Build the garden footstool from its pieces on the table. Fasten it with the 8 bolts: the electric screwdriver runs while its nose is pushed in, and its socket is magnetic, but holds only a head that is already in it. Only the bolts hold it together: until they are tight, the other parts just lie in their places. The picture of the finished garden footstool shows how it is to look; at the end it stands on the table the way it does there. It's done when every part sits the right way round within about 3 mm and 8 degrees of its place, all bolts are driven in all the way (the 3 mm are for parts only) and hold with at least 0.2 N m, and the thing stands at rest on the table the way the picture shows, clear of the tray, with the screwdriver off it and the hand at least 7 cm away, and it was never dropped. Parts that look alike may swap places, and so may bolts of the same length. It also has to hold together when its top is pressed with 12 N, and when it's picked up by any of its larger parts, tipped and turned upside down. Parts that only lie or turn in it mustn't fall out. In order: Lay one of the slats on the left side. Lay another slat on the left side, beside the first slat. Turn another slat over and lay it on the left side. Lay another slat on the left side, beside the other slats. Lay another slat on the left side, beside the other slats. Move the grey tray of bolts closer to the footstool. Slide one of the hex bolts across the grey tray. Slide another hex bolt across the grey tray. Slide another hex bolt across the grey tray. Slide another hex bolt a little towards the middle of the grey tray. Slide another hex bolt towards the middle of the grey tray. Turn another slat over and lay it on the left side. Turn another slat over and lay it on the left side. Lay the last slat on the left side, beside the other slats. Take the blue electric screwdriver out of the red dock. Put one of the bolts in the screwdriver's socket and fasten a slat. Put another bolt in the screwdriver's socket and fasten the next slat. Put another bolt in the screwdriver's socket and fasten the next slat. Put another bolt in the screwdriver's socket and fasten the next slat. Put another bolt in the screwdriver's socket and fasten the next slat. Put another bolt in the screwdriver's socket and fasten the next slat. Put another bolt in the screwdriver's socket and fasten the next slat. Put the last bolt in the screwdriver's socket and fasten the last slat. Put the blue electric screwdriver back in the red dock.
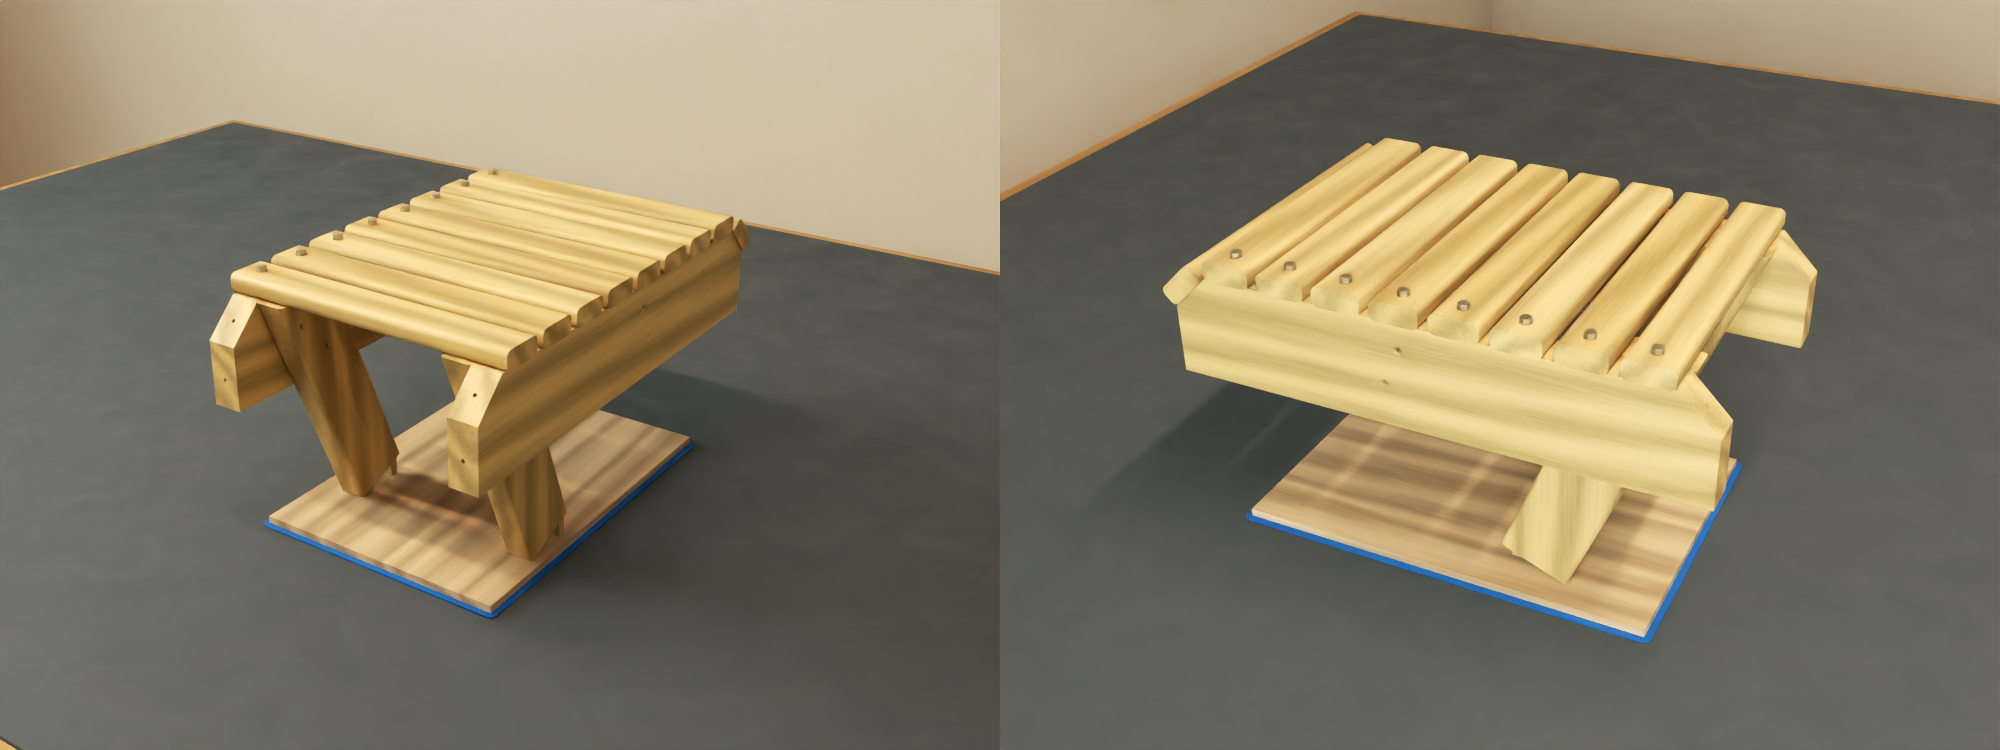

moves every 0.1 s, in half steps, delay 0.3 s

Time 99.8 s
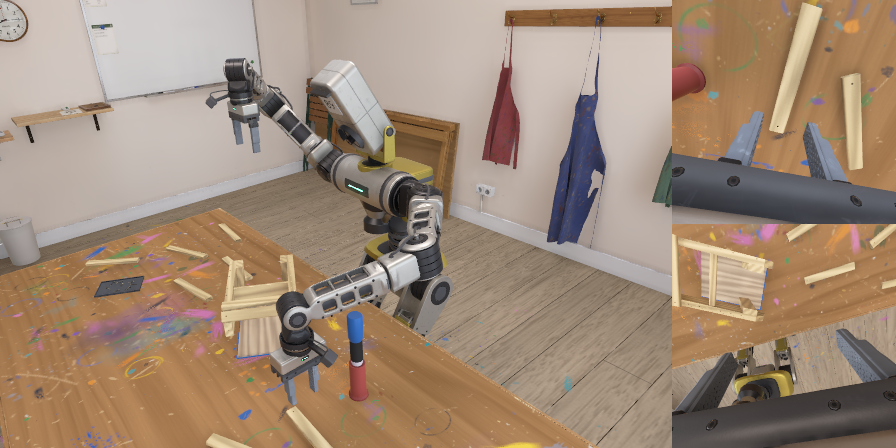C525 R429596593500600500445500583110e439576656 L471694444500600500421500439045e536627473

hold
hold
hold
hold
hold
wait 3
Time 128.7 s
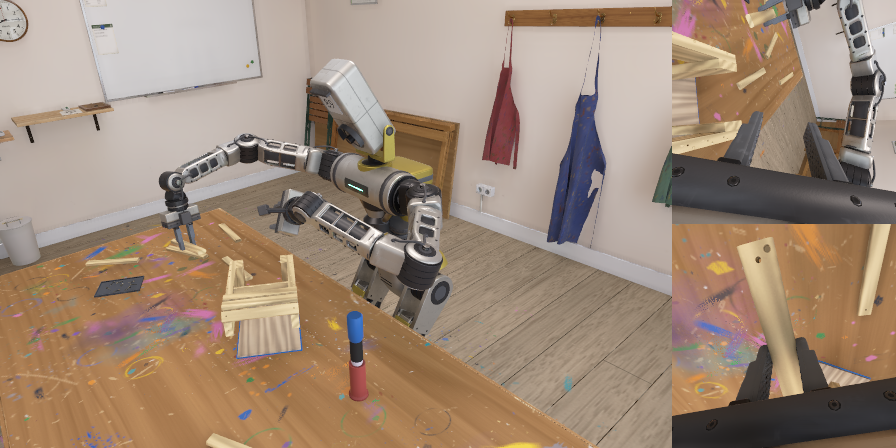C525 R371672593508599487574503568027e417612650 L450634550450542576522422558046e536632473

R560424468467528462500
R562430466467528458500
R564438465467528454500
R568446465466526450500e511516543
R570454465468524448500
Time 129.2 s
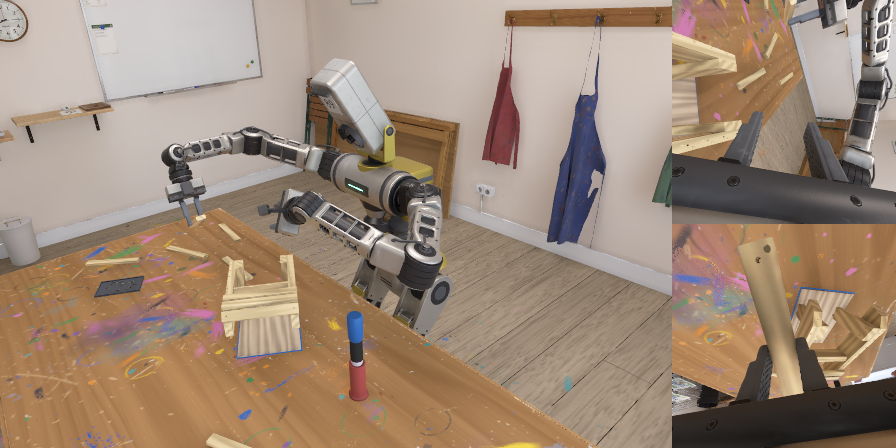C525 R385649585529586457587495548027e420608658 L450634550450542576522422558046e536632473

R568460465470522446500
R566466465470520442500
R564472467470516440500
R564478469472514440500
R566484469472510440500
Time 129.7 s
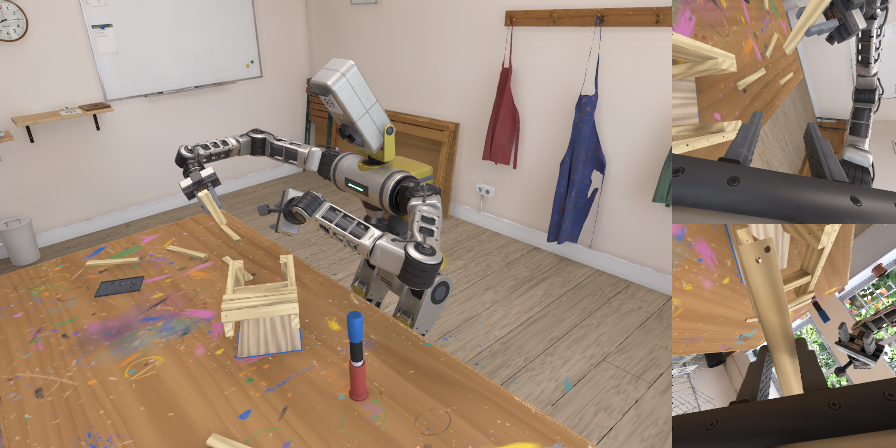C525 R403636576548551428587465533027e423613669 L450634550450542576522422558046e536632473

R566488471472506438500e505534516
R566494473474502438500 Le498506500
R562500474474498440500e496540494
R558508474474494444500
R550514476477492452500
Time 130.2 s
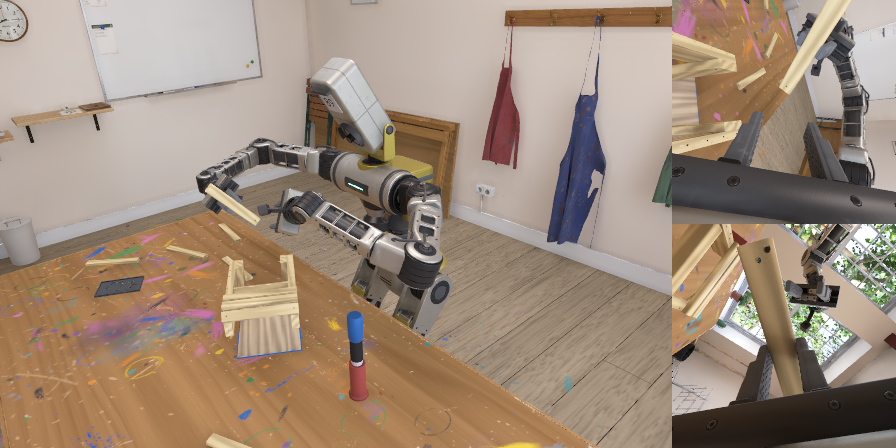C525 R421631568555500417560431540027e425623676 L450634550450542576522422558046e536632473

R539528483483494461500
R523530488488496475500
R512526495493496488500
R506518500
hold
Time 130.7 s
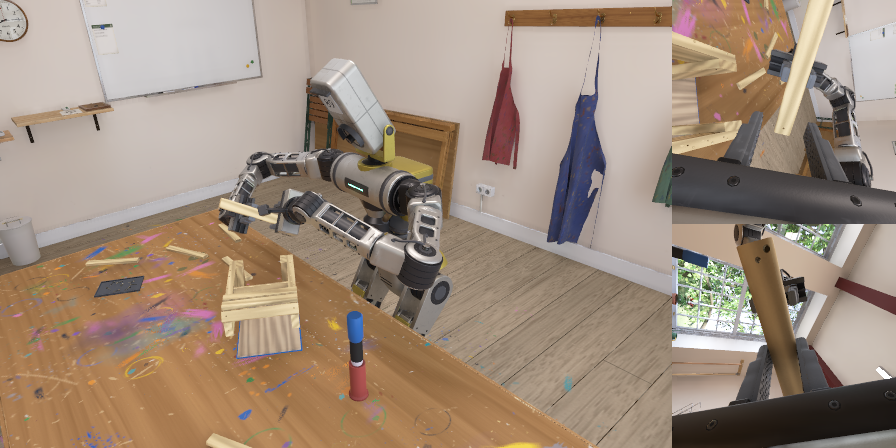C525 R434635562550460423524421556027e423635672 L450634550450542576522422558046e536632473

hold
hold
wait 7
L496502504
L493506511
L483512521500498500500
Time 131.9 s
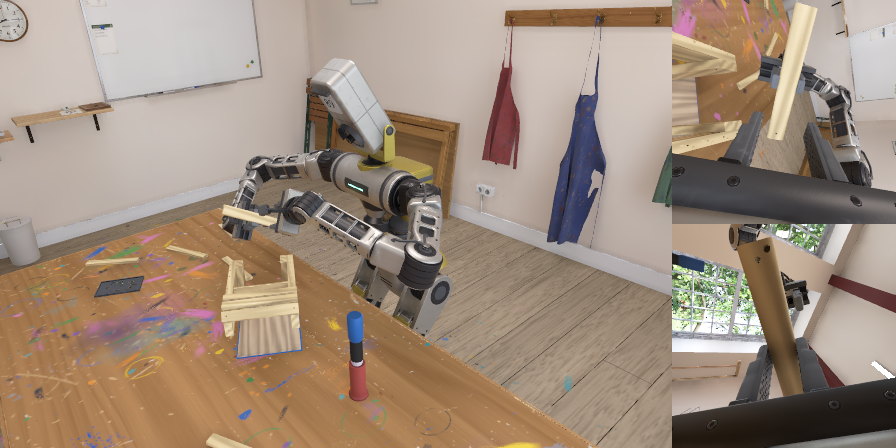C525 R435638562550458425521422558027e422638670 L450634550450542576522422558046e536632473

L474516532
L471520542
L469526544
L473524540500498500500
L480520533
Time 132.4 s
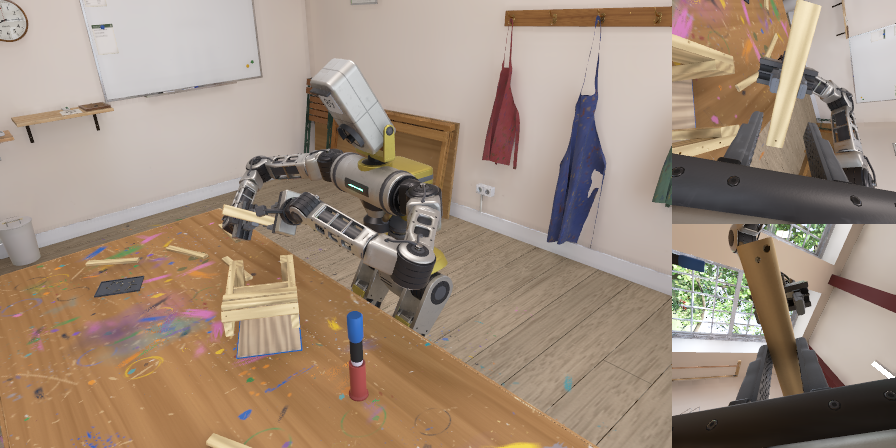C525 R435638561550458425521422558027e422638670 L446636555450542575521422558046e531632474

L486514525
L491510515
L495506508
hold
hold
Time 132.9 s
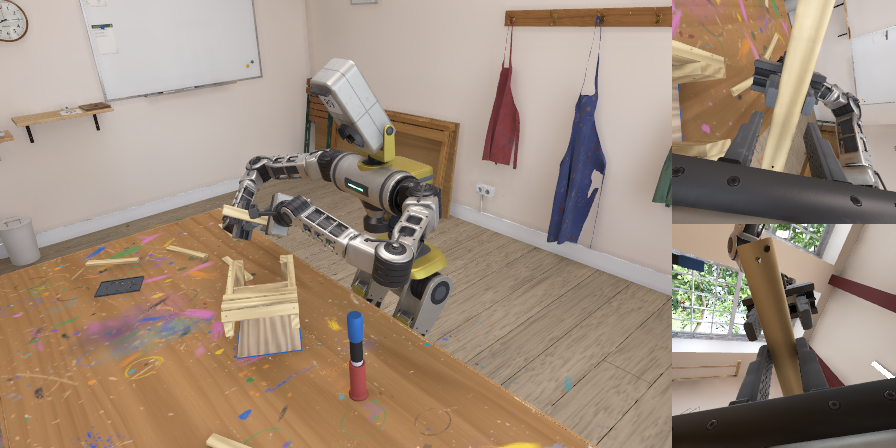C525 R435638562550458425521422558027e422638670 L440642564449542575521422558046e521633477

L502500500500500500460
L502500500500500500460
L500500500500500500460
hold
hold
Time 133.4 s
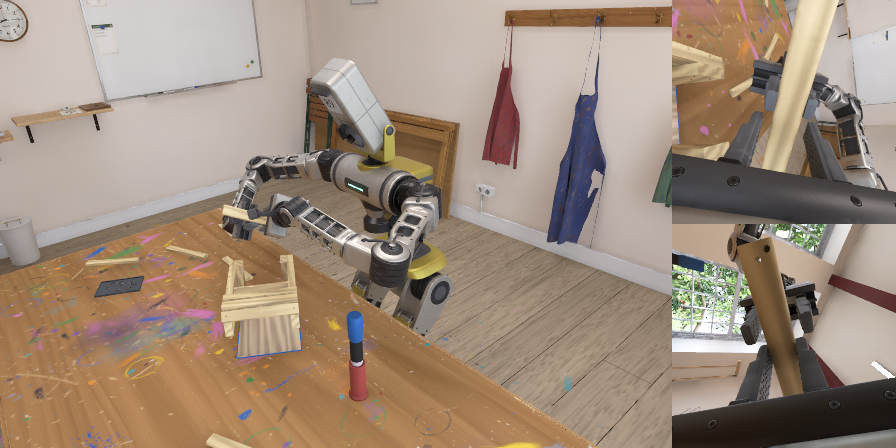C525 R435638562550458425521422558027e422638670 L439643565449542575521422559041e520633478

R500500500
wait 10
R500500500500500500519
hold
hold
hold
hold
hold
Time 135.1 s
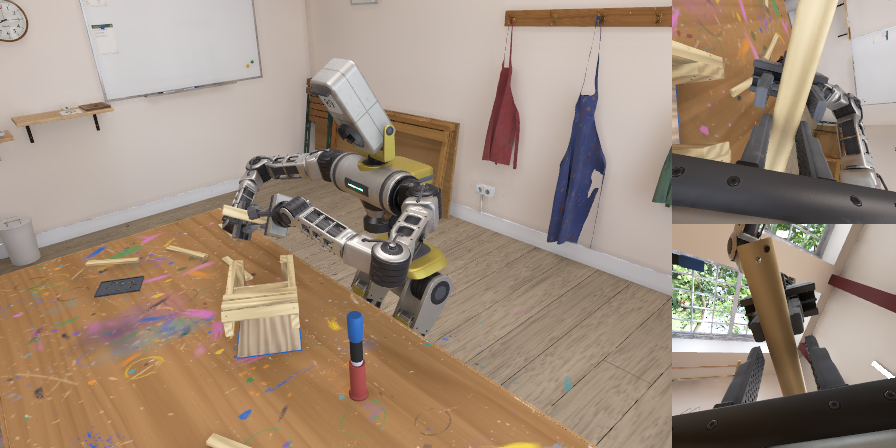C525 R435638561550457425521422558046e422638670 L439643565449542575521422559027e520633478

R498502502 L502498496
R493508511 L507496487498500498500
R486516525502502502500 L510498475489500493500
R475528544507504512500 L511508461475498486500
R466540559512504521500 L510520449460494479500
R460548563519506535500 L508528445452494473500
R462554563525506544500 L504532448448494470500
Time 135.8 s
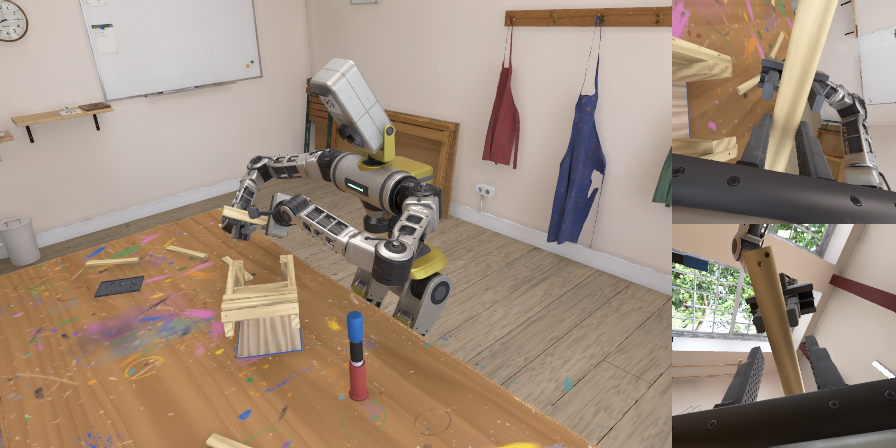C525 R433641565550459424523421557046e423638671 L441642562450548572518424563027e522632477

R466554559528504550500 L504536450446494468500
R468554554528500554500 L502538450446494470500e460438533
R469554550528498556500e518476525 L502540450446494470500
R469552550530496556500 L503542452446494470500
R471550550530494556500 L503542454446494470500
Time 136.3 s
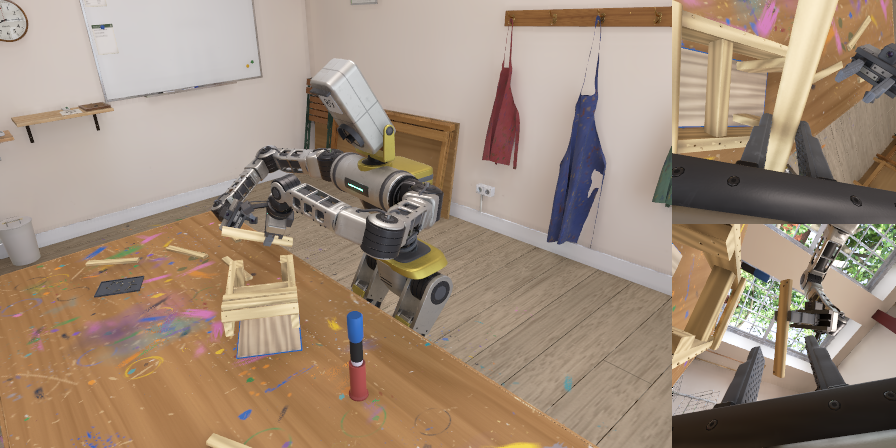C525 R423654581555495417554426540046e430633683 L443651548465585539498458591027e517617480

R473552550532490556500 L503546454448494470500
R475550550532486554500 L503546456452494471500
R473550550534484554500 L503548462456496475500
R473548550534480552500 L502550474467496480500
R473546550536478550500 L503546486479498487500
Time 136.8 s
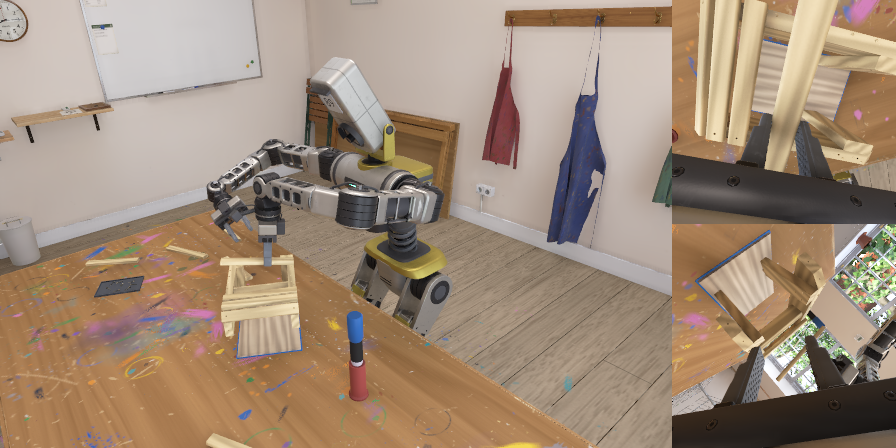C525 R415668595549545425584454528046e434628689 L443662535491599491488507599027e504605491

R473546550538476549500 L501534492
R472548552537474547500 L500520496498500500500
R472548552539472543500
R473548550541472541500 L498502502
R475546548541472537500
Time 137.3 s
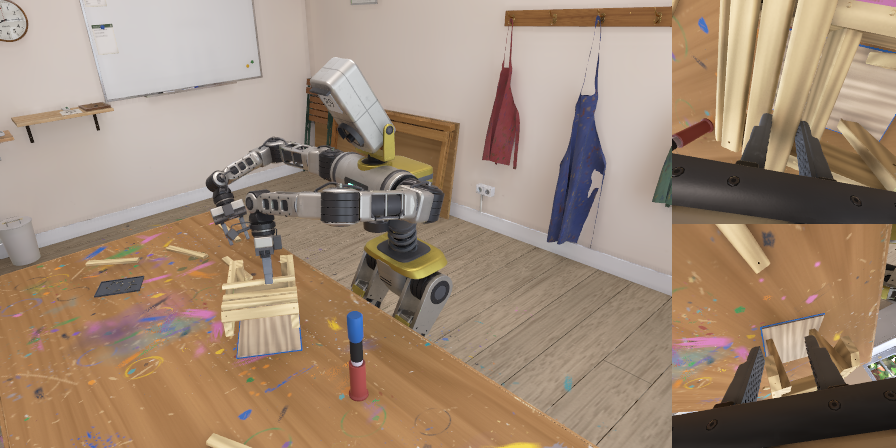C525 R408681608530584455592486536046e435627690 L444673530504595470488530595027e495607500

R479546544538474531500e487494487
R482544535532478524500
R488540523521484517500
R493532513513492509500
R498520504 L500500500
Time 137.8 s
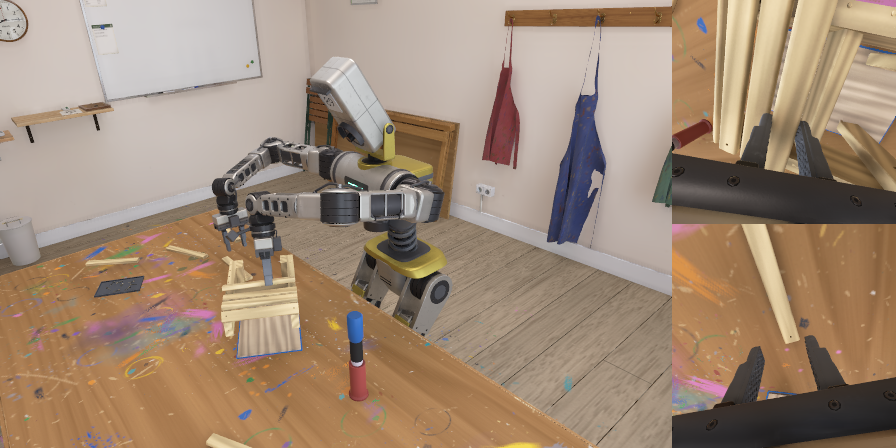C525 R402693621506600492583500556046e433626688 L444674530504595470488530595027e495607500

R500508500
hold
hold
R500500500
hold
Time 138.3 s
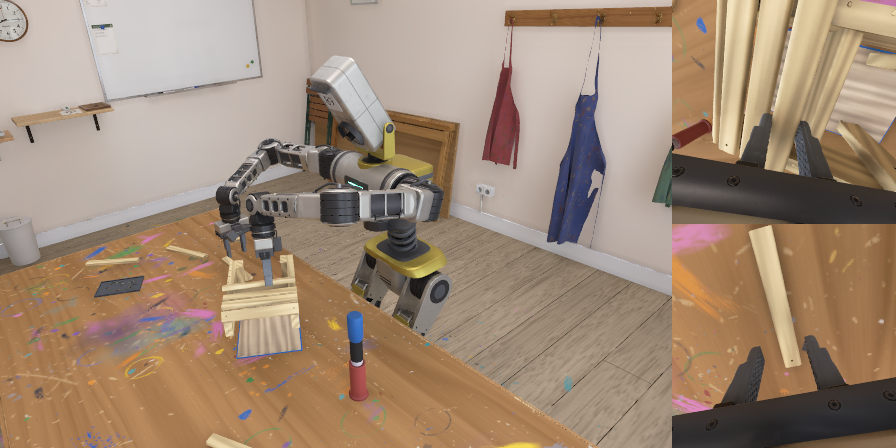C525 R401699623500600500580500560046e432627686 L444674530504595470488530595027e495607500

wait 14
L500502500498500500500
L502506500
L502510500498500500500
L502508498498500500500
L502506500
L502506500
L500506500
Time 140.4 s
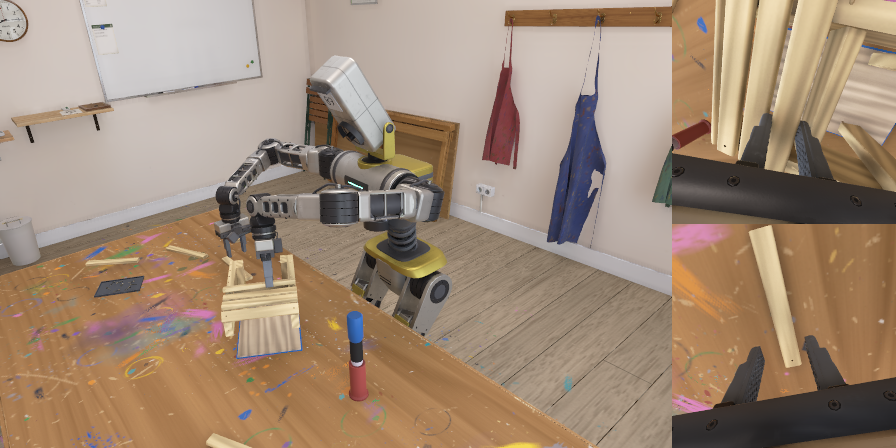C525 R401699623500600500580500560046e432627686 L444675530504595469488531594027e495608500

L500504500
hold
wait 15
L500502500500502498514
L500502500500502498510
L500500500500500500500
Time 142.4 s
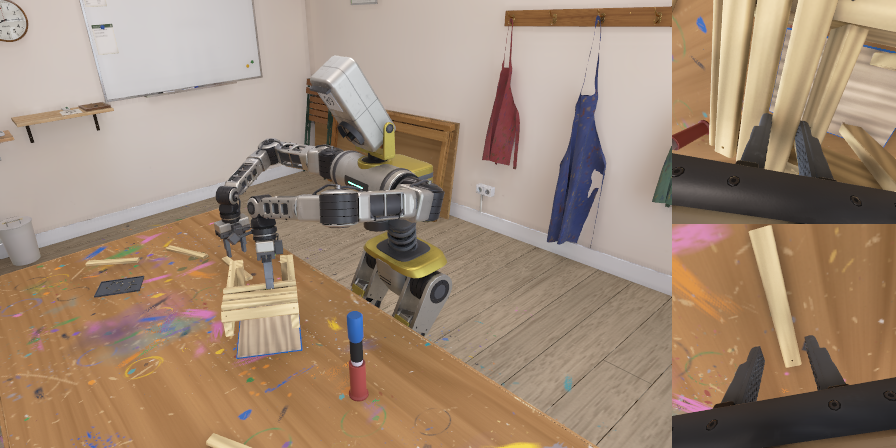C525 R401699623500600500580500560046e432627686 L444676530504595469487532594027e494608500

hold
L500498500
hold
hold
hold
hold
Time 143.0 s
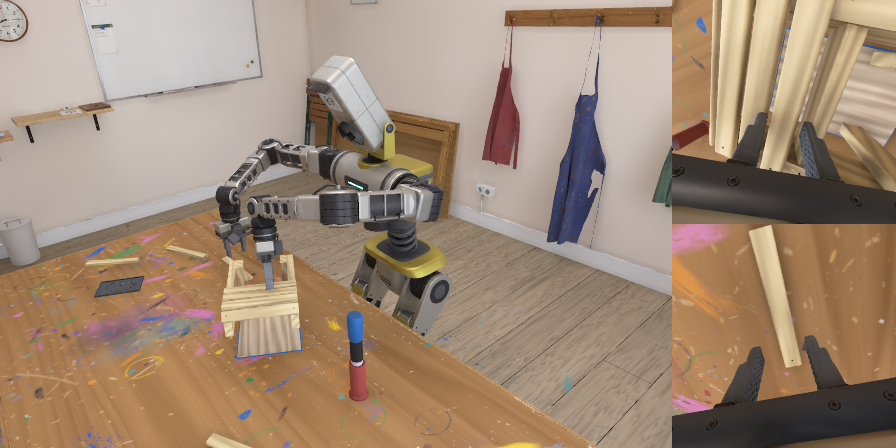C525 R401699623500600500580500560046e432627686 L444676530504595469488532594037e494608500

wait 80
L500494500
L500482498
L507466491500494502500
L523450478502486506500
R500500500 L539444461507476508509
L552450448509466509500
L562460439509460511500
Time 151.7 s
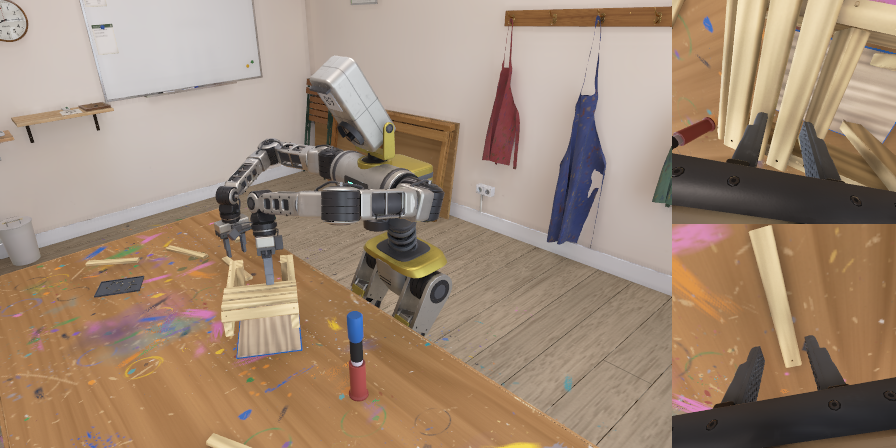C525 R400699623500600500580500560046e432627686 L445671528504595469485531594037e496606499

L566464435509456511500
L567468433511456511500
L567472433511456511500e603498455
L567476431511456509500
L567480431511454507500
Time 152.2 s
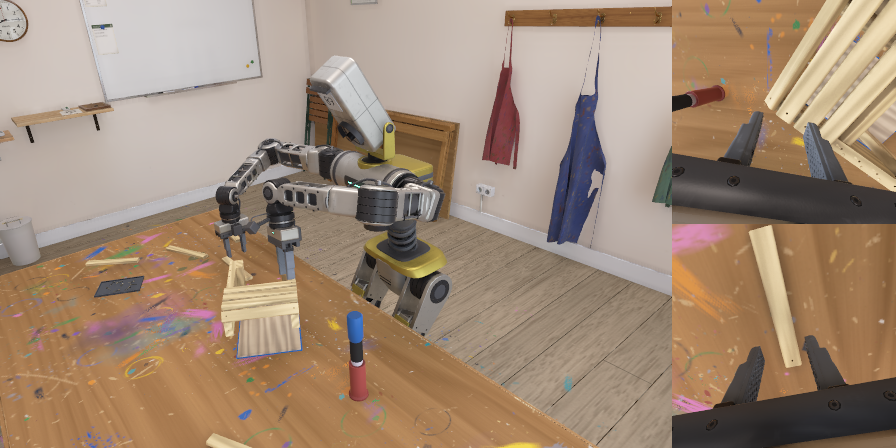C525 R401699623500600500580500560046e432627686 L461659513503597478451521585046e515601485

L569482431513454507500
L569484431512454505500
L567486433510454503500e592520492
L566486435510456503500
L560488444510462503500
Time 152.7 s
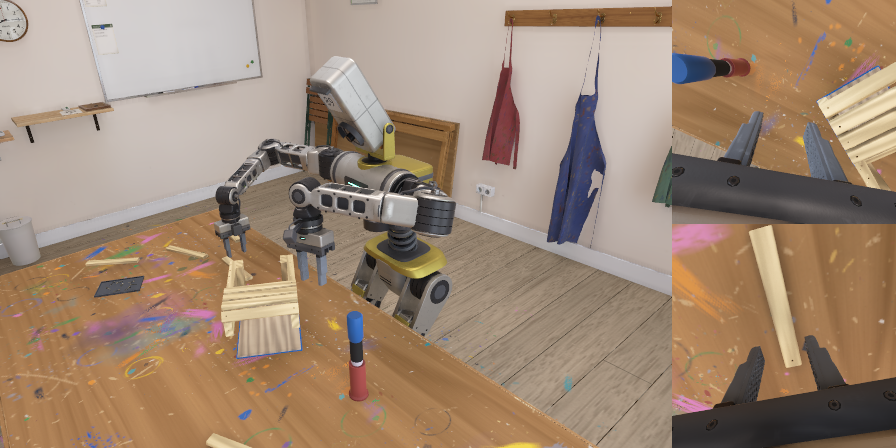C525 R400699623500600500580500560046e432627686 L479653495501599489419507559046e543604475

L549492452508468501500
L536494463506476500500
L522496476502484500500
L511498487500492500500
hold
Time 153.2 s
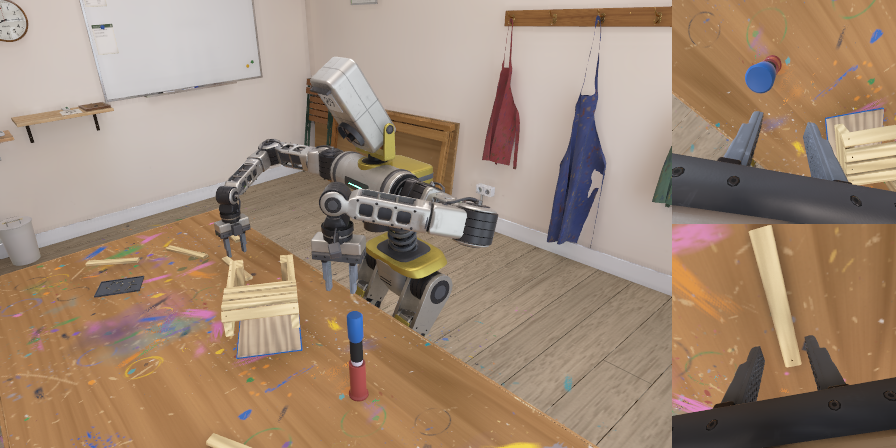C525 R401699623500600500580500560046e432627686 L494650480500600499404500527046e564611474

hold
L500500500
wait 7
R500504500
R498512500
R498524500
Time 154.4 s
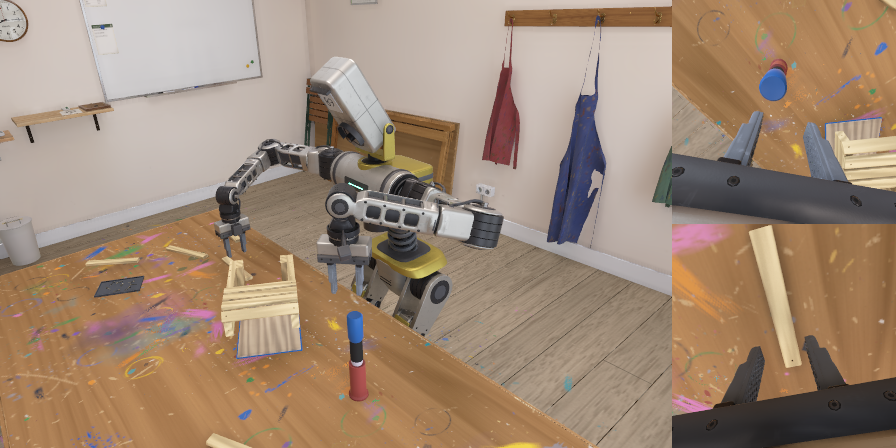C525 R400699623500600500580500560046e432627686 L497650477500600499403500522046e567612475

R498538500
R500548500
R502556500
R502552500
R500544500
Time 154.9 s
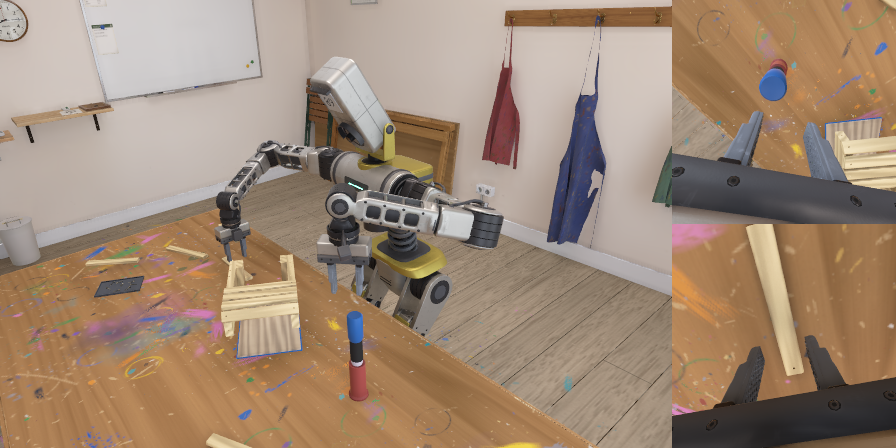C525 R400705623500600500580500560046e431628685 L497650477500600499403500522046e567612475

R500532500
R502520500e495498492
R500510500
hold
hold
